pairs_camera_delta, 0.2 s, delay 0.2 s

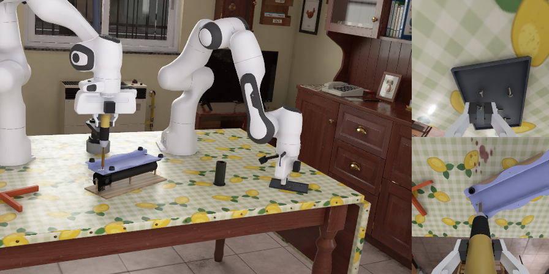R -336 -48 1722, -10 96 27, 89 -3 45, 31. L 304 167 1996, -6 97 25, 39 -21 90, 10. Camera 699, 9 -96 -27

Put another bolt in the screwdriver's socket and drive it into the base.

R: position x=-2 y=-2 z=+0 rotation rx=-0.2 ry=+0.0 rz=-0.1 grip=-31 | L: position x=+0 y=+0 z=+0 grip=+1
